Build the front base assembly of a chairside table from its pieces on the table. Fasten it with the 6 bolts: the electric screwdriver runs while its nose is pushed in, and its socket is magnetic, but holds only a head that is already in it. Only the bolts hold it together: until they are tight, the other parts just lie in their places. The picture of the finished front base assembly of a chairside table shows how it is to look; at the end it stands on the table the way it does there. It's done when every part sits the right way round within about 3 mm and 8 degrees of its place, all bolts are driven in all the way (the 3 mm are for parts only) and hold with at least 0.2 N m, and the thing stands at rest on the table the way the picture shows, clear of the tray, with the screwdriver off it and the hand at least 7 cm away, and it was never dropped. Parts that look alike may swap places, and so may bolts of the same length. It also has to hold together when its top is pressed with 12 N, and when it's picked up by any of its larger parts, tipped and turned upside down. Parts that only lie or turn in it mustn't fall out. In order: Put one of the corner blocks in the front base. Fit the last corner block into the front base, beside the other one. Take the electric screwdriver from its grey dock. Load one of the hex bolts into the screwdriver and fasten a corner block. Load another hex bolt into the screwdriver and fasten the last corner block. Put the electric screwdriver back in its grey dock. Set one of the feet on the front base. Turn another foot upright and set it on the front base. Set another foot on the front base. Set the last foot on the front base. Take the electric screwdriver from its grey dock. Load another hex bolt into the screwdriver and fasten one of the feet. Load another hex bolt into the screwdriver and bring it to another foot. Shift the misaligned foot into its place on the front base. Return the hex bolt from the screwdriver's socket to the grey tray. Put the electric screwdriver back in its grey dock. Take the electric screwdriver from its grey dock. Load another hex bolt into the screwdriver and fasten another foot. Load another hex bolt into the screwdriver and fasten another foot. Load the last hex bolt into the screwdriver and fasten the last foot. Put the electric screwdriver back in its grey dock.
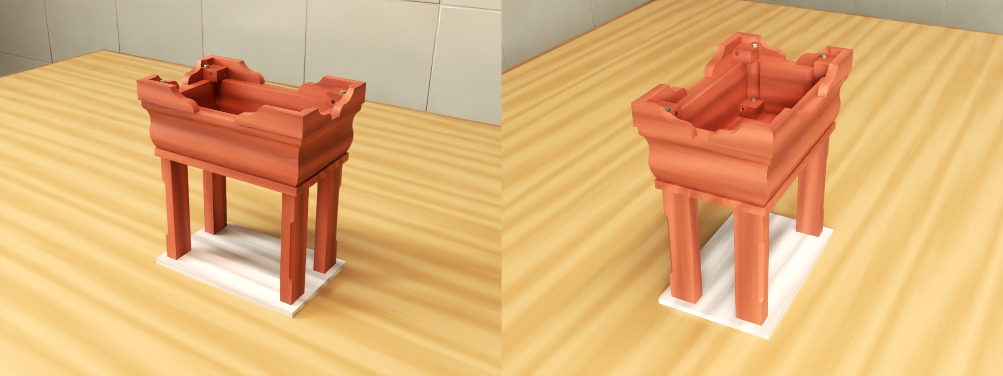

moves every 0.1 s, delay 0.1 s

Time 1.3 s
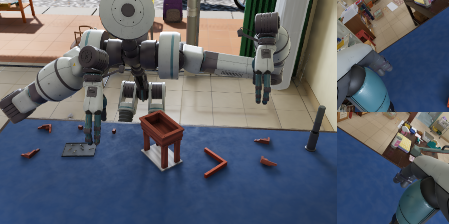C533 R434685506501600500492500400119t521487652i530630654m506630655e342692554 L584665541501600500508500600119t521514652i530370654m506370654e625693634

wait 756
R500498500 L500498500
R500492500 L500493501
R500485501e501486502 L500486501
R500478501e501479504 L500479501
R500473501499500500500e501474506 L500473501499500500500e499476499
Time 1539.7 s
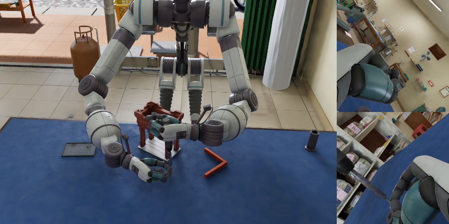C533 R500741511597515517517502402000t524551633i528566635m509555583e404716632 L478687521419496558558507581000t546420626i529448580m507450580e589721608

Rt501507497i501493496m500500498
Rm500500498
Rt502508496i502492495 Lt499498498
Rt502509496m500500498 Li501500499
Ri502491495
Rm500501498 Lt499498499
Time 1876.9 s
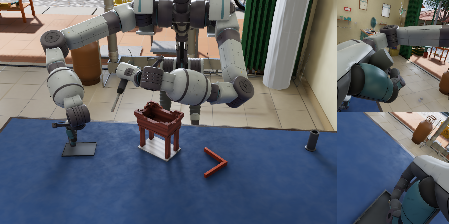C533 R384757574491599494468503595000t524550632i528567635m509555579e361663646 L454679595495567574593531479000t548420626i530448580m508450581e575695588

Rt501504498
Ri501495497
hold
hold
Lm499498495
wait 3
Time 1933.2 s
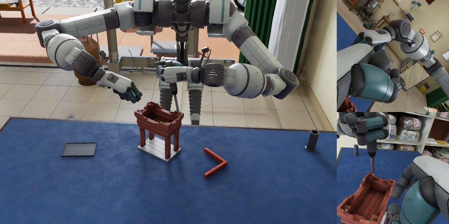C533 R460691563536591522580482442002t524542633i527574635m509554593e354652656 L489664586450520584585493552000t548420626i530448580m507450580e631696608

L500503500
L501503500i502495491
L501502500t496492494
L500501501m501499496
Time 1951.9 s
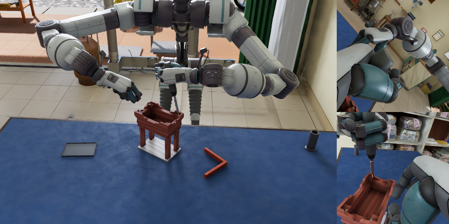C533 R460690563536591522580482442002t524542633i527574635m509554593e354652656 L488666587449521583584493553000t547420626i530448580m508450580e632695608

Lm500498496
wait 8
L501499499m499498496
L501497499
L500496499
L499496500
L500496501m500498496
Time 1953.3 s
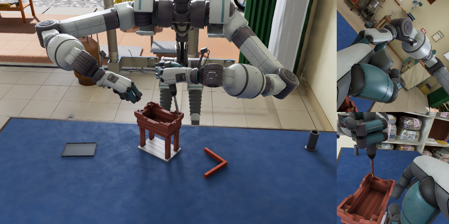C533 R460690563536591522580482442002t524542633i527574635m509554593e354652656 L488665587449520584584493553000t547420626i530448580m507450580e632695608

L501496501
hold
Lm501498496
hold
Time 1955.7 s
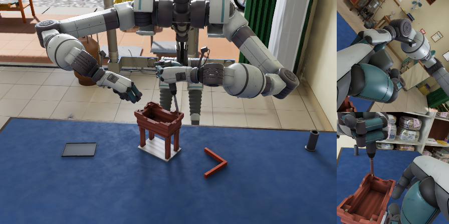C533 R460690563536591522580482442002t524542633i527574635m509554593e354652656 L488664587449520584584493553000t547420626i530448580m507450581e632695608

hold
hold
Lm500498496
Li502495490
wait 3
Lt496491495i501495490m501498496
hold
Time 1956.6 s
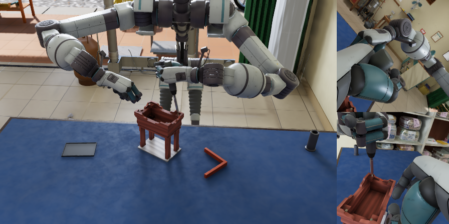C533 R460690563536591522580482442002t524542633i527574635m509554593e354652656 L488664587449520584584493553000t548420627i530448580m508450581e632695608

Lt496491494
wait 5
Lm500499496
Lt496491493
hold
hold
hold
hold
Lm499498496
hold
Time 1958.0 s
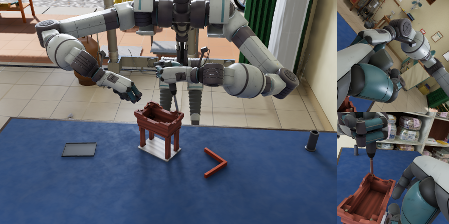C533 R460690563536591522580482442002t524542633i527574635m509554593e354652656 L488664587449520584584493553000t547420626i530448580m507450580e632695608

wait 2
L502500499499500500500
L504500498500500501500m500498496
L504500498
L502501499m501498496
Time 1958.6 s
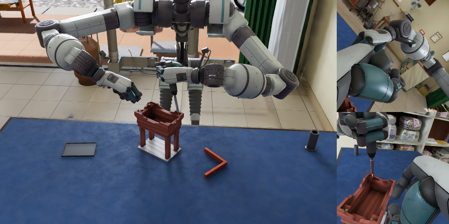C533 R460690563536591522580482442002t524542633i527574635m509554593e354652656 L489665587449519584585494553000t547420626i530448580m507450580e632696609

L500502500t496492493
L500503500
L499502501
hold
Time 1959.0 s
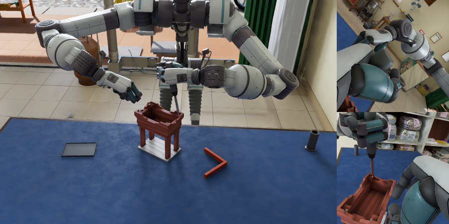C533 R460690563536591522580482442002t524542633i527574635m509554593e354652656 L489665587449519584585494553000t547420625i530448580m508450580e632696609

L499501501
L499501501
L499501501i501495490
L499501501
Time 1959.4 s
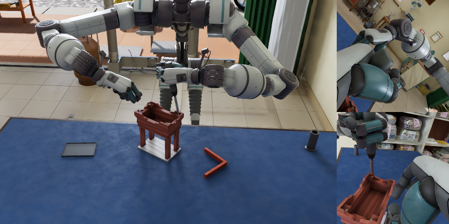C533 R460690563536591522580482442002t524542633i527574635m509554593e354652656 L489666587449520584585494553000t547420625i530448580m508450580e632696609

L499501501
hold
L499500500
L499500500
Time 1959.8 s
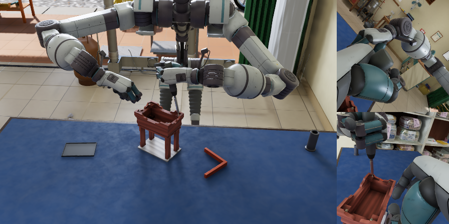C533 R460690563536591522580482442002t524542633i527574635m509554593e354652656 L489666587449520584585494553000t547420625i530448580m508450580e632696609

L500500500m500499495
L501501499
L502501498
L502501498
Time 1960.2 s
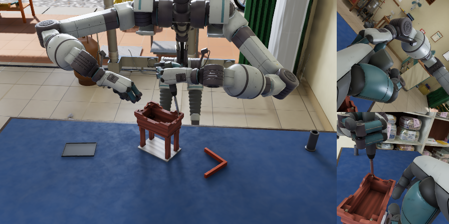C533 R460690563536591522580482442002t524542633i527574635m509554593e354652656 L489666587449520584585494553000t547420625i530448580m508450580e632696609

Lm499498496
Lt496492495
hold
Lm500498496
Lt496492494
hold
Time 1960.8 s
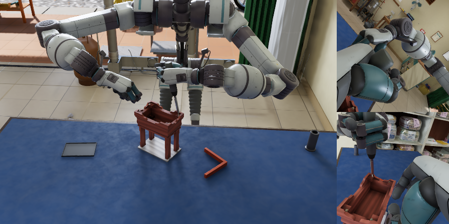C533 R460690563536591522580482442002t524542633i527574635m509554593e354652656 L489666587449520584585494553000t547420626i530448580m507450580e632696609

hold
hold
hold
hold
hold
Lm501498496
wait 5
Lm500498496
hold
hold
hold
Lm499498496
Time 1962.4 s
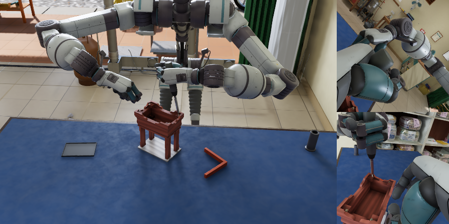C533 R460690563536591522580482442002t524542633i527574635m509554593e354652656 L489666587449520584585494553000t547420626i530448580m507450580e632696609

hold
hold
hold
hold
Lm500497497
hold
hold
hold
hold
hold
Lm501498496
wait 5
Lm500499495
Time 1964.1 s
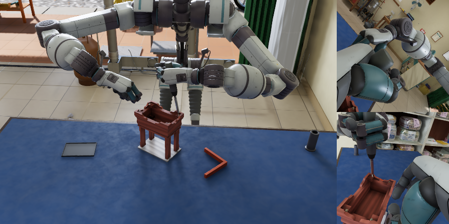C533 R460690563536591522580482442002t524542633i527574635m509554593e354652656 L489666587449520584585494553000t547420626i530448580m508450580e632696609

hold
hold
Lm499498496
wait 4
L500499499m500498496
L500498499
L500498499
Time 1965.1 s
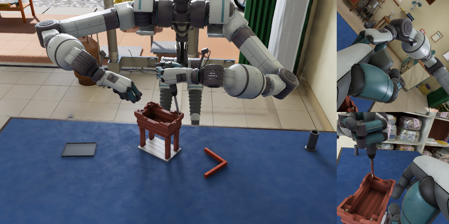C533 R460690563536591522580482442002t524542633i527574635m509554593e354652656 L489666587449520584585494553000t547420626i530448580m507450580e632696609

L501498499
L501498499
L501499499m501498496
L500500500
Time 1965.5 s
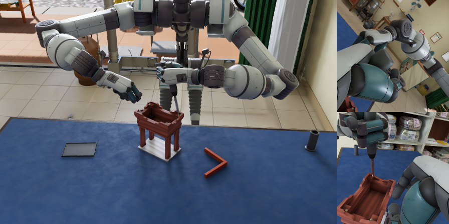C533 R460690563536591522580482442002t524542633i527574635m509554593e354652656 L489665586449519584585494553000t547420626i530448580m507450580e632697609

L500501501
L499501501
L499501501
L499501501m500498496
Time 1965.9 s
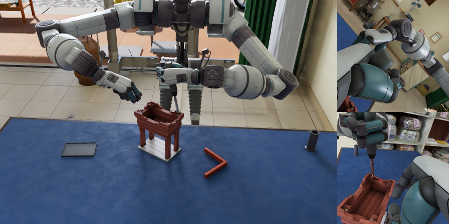C533 R460690563536591522580482442002t524542633i527574635m509554593e354652656 L489665587449519584585494553000t547420626i530448580m508450580e632697609

hold
L499499501
L499499501e501496498
L498500502
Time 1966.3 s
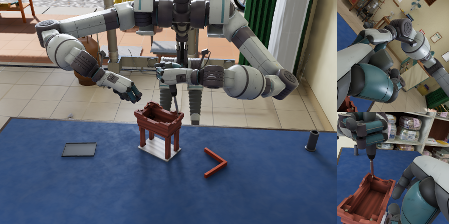C533 R460690563536591522580482442002t524542633i527574635m509554593e354652656 L489666587449519584585494553000t547420626i530448580m508450580e632697609

Lm500498496
L499500501
hold
L500500499
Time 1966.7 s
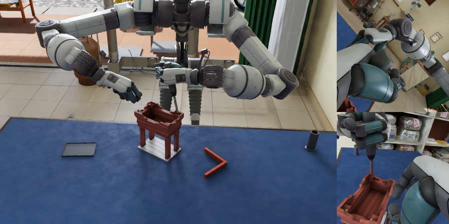C533 R460690563536591522580482442002t524542633i527574635m509554593e354652656 L488666587449519584585494553000t547420626i530448580m508450580e632696609

L501500499
L501500499
L502500499
Lm499498496
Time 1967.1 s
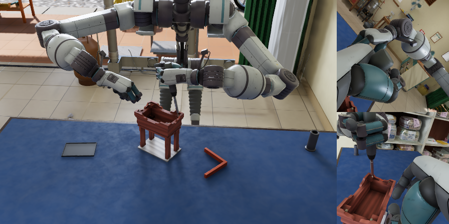C533 R460690563536591522580482442002t524542633i527574635m509554593e354652656 L489666587449519584585494553000t547420626i530448580m508450580e632696609

hold
hold
hold
Lm500498496
hold
hold
hold
Lm501498496
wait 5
Li502495491
hold
hold
Lm500498497
hold
hold
Li501495490m499499496
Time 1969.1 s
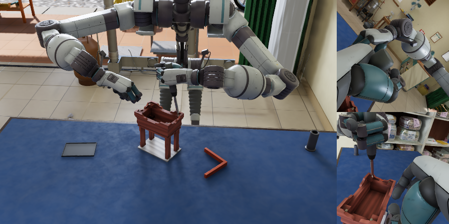C533 R460690563536591522580482442002t524542633i527574635m509554593e354652656 L489666587449519584585494553000t547420626i530448580m507450580e632696609

hold
hold
hold
hold
hold
Lm500498496
hold
hold
Lm501498496
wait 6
Lm500499496
hold
hold
hold
Li501495490m499498496
hold
hold
hold
hold
L501499499m500498496
L503498498500500501500
L504498497501500502500
L505498497501500503500m501498496
L505497497501501503500
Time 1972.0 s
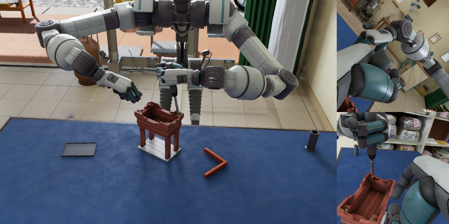C533 R460690563536591522580482442002t524542633i527574635m509554593e354652656 L490666586448517584585495553000t547420626i530448580m507450580e632698610

L504496497501500502500t497491494
L504496497502500502500
L504497497502500502500
L504498497501500502500
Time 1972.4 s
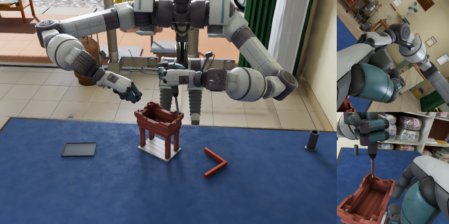C533 R460690563536591522580482442002t524542633i527574635m509554593e354652656 L492664585448512585585496553000t548420626i530448580m508450580e632700611

L504497497501500503500
L504497497502500503500
L504499497502500502500m500498497
L504499497501500502500
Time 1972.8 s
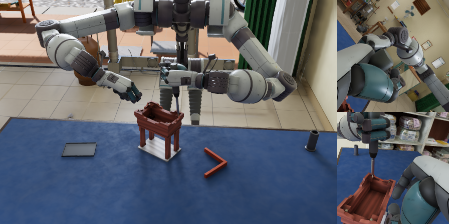C533 R460690563536591522580482442002t524542633i527574635m509554593e354652656 L493663583447507585585498553000t548420626i530448580m508450580e632702612

L504499497501501502500t496492493
L504499497501501502500
L503500498501500502500m499498496
L503501499t496492494
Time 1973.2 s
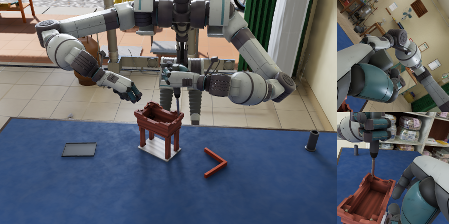C533 R460690563536591522580482442002t524542633i527574635m509554593e354652656 L495663582448504585585500552000t547420625i530448580m508450581e631704614

L502501499500500501500
hold
hold
Lm500499496
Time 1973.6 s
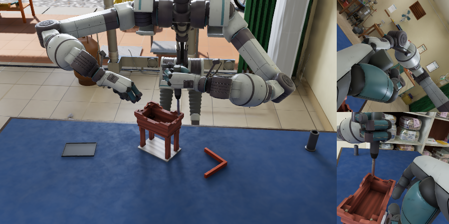C533 R460690563536591522580482442002t524542633i527574635m509554593e354652656 L496663581447502585585500553000t547420625i530448580m507450581e631705614

hold
Lt496492495
Lm501498496
hold
hold
Lt496492494
hold
hold
hold
hold
Lm500498496
hold
hold
hold
hold
hold
Lm499498496
hold
hold
hold
Lm500498496
hold
hold
hold
Lm501498496
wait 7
Lm500498496
hold
hold
hold
hold
hold
hold
Lm499498496
hold
hold
L501500500500500500500
L503500500500500501500m500498496
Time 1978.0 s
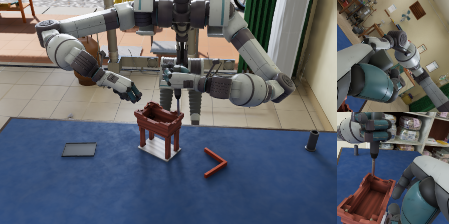C533 R460690563536591522580482442002t524542633i527574635m509554593e354652656 L496663581447502585585500553000t547420626i530448580m507450580e631705614

L503500499500500501500
L502500499500500501500
Lt496493494
Lm501498496
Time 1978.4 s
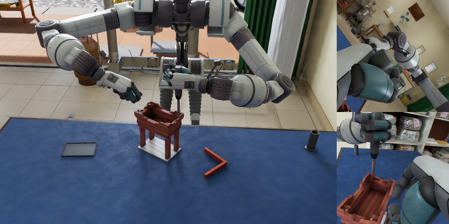C533 R460690563536591522580482442002t524542633i527574635m509554593e354652656 L497663581447500585585502553000t547420625i530448580m507450580e631706615

L500500501500500500500
hold
hold
hold
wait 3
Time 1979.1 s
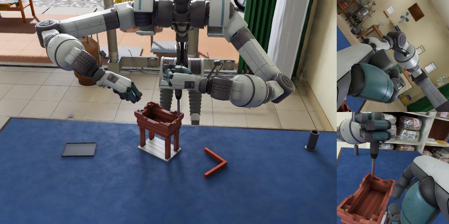C533 R460690563536591522580482442002t524542633i527574635m509554593e354652656 L497663581447501585585502553000t547420625i530448580m508450581e631706615

hold
Lm500498497
hold
hold
Lt496493495
hold
Lm499499496
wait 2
Li502495490
hold
Lm500498496
Lt496493496
Lm501498496
hold
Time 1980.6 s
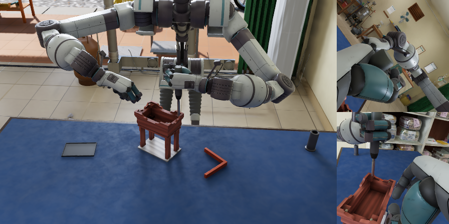C533 R460690563536591522580482442002t524542633i527574635m509554593e354652656 L497663581447501585585502553000t547420626i530448580m507450580e631706615

hold
Li501495490
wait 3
Lt496492494
hold
L500500500
Lm500498496
hold
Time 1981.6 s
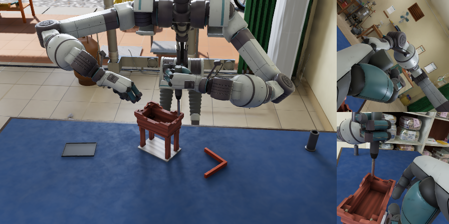C533 R460690563536591522580482442002t524542633i527574635m509554593e354652656 L497663581447501585585502553000t547420626i530448580m508450580e631706615

hold
hold
hold
hold
Lm499498497
hold
hold
hold
Lm500499496
hold
hold
hold
Lm501499496
hold
hold
Lm500498496
hold
Lt496491494
Li501495489
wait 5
Lm500498497
hold
hold
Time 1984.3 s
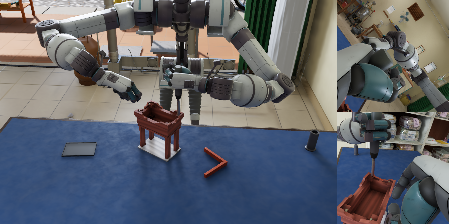C533 R460690563536591522580482442002t524542633i527574635m509554593e354652656 L497663581447501585585502553000t547420626i530448580m508450581e631706615

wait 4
Lm500498496
L500501500501500500500
hold
L500502500501500501500
L500503500t496492493
Lm500499496
L500503500502500501500
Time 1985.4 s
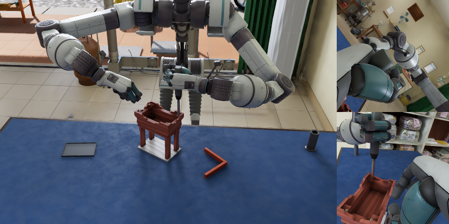C533 R460690563536591522580482442002t524542633i527574635m509554593e354652656 L497664581447501585585502553000t547420625i530448580m508450580e631706616

Lt496492494e501501501
Re499497500 L500504499
Li501495490
hold
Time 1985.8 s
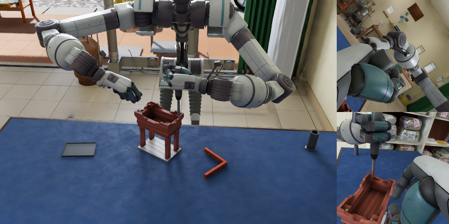C533 R460691563536591522580482442002t524542633i527574635m509554593e354651656 L497664581447500585585502553000t547420625i530448580m508450580e632706615

R500501499 L500500499500500500500
L500501499501500501500
R500501500 L500501499502500501500
R500500500 Lm500498496
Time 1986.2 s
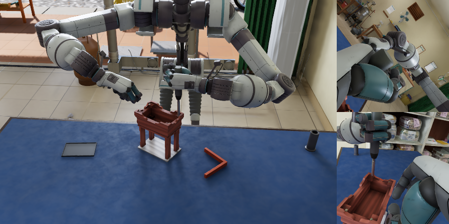C533 R460691563536591522580482442002t524542633i527574635m509554593e354651656 L497664581447501585585502553000t547420625i530448580m508450580e632706615

hold
Lt496492495
hold
hold
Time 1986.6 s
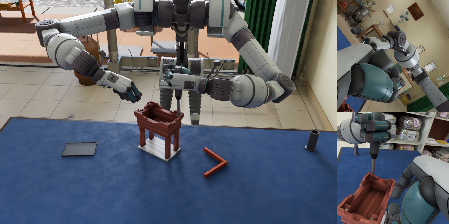C533 R460691563536591522580482442002t524542633i527574635m509554593e354651656 L497664581447501585585502553000t547420626i530448580m508450580e632706615

hold
hold
hold
hold
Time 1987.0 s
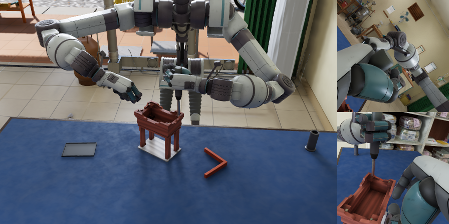C533 R460691563536591522580482442002t524542633i527574635m509554593e354651656 L497664581447501585585502553000t547420626i530448580m508450580e632706615

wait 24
Lm499497496
hold
hold
Lm500498496
Lt496491494
hold
hold
hold
hold
Lm501498496
hold
hold
Lt496492493m500498496
hold
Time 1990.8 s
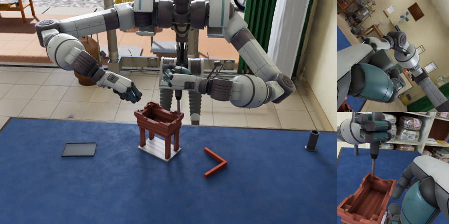C533 R460691563536591522580482442002t524542633i527574635m509554593e354651656 L497664581447501585585502553000t548420626i530448580m507450580e632706615

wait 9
Lt497492495m499499496
hold
hold
hold
Lt496492494
L500502500502500501500m500498496
hold
L501502499502500501500
hold
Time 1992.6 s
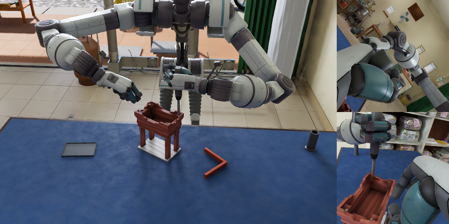C533 R460691563536591522580482442002t524542633i527574635m509554593e354651656 L497664581447500585585502553000t547420626i530448580m507450580e632706615

L500503499m501499496
hold
hold
hold
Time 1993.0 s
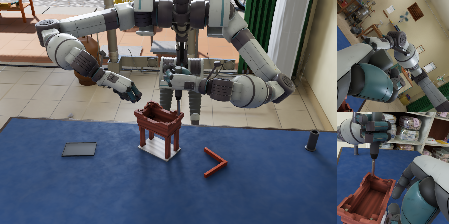C533 R460691563536591522580482442002t524542633i527574635m509554593e354651656 L497664581448500585585502552000t547420626i530448580m508450580e632706615

hold
Lm500498496
hold
hold
